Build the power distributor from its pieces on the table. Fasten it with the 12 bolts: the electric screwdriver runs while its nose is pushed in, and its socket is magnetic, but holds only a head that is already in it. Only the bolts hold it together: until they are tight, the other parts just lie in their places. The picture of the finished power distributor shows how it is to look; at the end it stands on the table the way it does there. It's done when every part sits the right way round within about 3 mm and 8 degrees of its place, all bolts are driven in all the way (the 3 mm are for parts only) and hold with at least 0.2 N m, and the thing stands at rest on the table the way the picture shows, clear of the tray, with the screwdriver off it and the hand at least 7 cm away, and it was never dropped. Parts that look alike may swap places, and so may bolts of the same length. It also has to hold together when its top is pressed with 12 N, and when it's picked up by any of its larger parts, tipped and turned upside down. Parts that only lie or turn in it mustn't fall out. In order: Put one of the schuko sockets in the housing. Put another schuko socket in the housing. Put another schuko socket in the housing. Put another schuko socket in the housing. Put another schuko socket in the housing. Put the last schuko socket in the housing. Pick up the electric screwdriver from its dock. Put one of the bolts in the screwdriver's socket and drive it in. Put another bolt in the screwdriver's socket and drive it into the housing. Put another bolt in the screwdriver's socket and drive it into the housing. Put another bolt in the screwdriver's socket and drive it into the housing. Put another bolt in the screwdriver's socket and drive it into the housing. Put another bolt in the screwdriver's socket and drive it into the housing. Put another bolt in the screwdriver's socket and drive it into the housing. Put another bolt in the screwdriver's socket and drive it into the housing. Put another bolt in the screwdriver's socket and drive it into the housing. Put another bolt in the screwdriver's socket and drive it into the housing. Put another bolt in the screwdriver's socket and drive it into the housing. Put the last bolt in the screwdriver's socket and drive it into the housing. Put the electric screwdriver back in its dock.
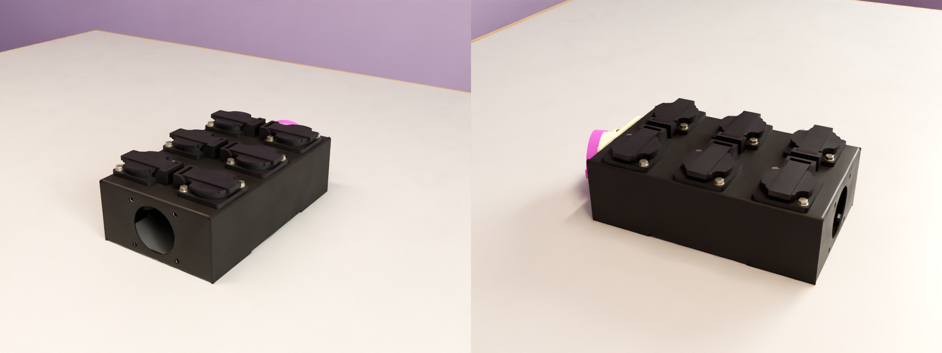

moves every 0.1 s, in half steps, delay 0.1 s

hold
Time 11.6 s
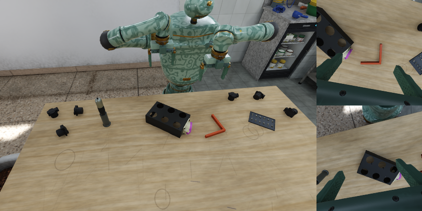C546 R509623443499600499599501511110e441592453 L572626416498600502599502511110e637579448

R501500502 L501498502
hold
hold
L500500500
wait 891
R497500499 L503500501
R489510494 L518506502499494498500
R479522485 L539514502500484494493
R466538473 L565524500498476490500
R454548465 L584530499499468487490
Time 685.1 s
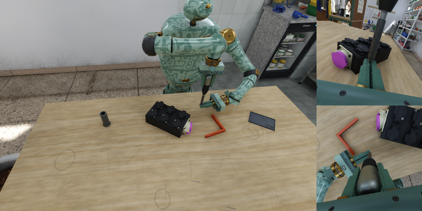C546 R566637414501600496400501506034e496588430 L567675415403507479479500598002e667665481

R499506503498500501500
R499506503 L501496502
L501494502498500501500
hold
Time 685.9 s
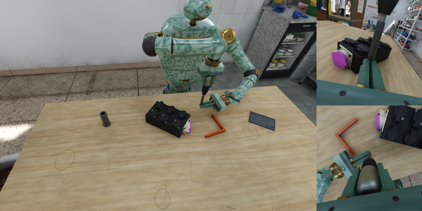C546 R566638414501600495400501506034e496588430 L567675415402507479479500598004e667665481

R500506500 L498494501501500502506
hold
R501506502
R499506503
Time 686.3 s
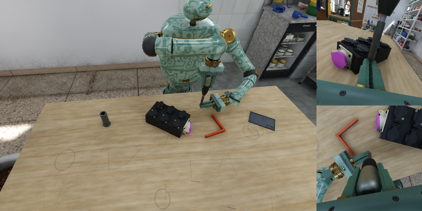C546 R567638414501600495400501506034e496588430 L567675415402507479479499598004e667665480

hold
L501494502498498501500
hold
hold
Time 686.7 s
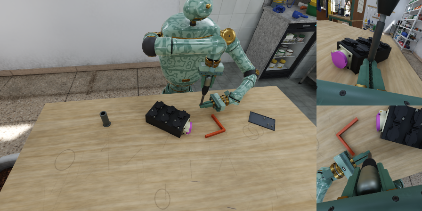C546 R567638414501600495400501506034e496588430 L567675416403507479479500598004e667665481

hold
hold
hold
hold
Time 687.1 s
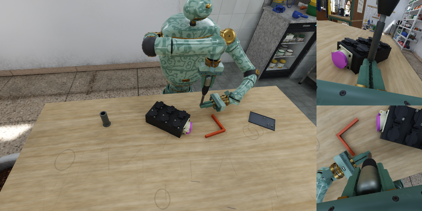C546 R566638414501600495400502506033e496588430 L567675415403507479479500598003e667664481

Re500482506
hold
L498494501
hold
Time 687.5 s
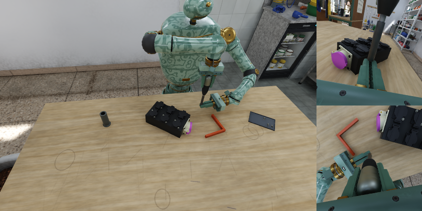C546 R566638415501600495400501506034e496585431 L567675416403507479479500598004e666664481

hold
hold
hold
hold
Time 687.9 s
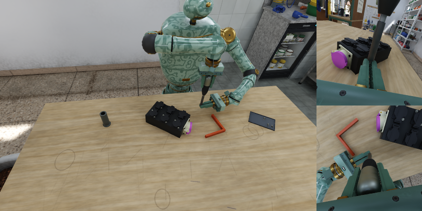C546 R566638414501600495400501506034e496585431 L567675415403507479478500598003e666664481

hold
hold
hold
hold
